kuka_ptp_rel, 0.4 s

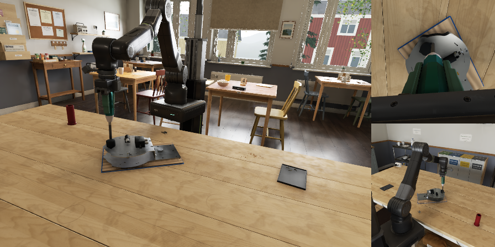R joints -17 49 61 -1 70 -97, 667 113 969, 0 -2 -100, -91 -41 1, 31. Torso joints 463. Base. Camera 1214 813 1227, -80 -50 -34, -55 84 5

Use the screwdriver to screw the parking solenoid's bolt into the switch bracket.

PTP_REL {A1 0.00, A2 -0.08, A3 -0.02, A4 0.00, A5 0.10, A6 0.00}
GRIP(21.1)
